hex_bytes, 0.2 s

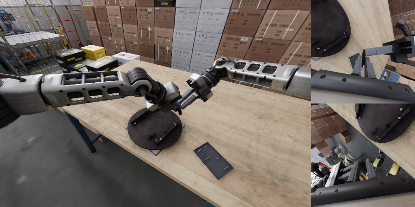R 105 322 380, -73 60 -33, 64 77 -1, 19. L 82 315 353, 61 72 33, 77 -64 -2, 10. Base. Head -13 40. Camera 563, 0 64 77, 100 0 0

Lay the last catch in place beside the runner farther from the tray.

80C812787800800800D3D800800800800800800F28800800800800800
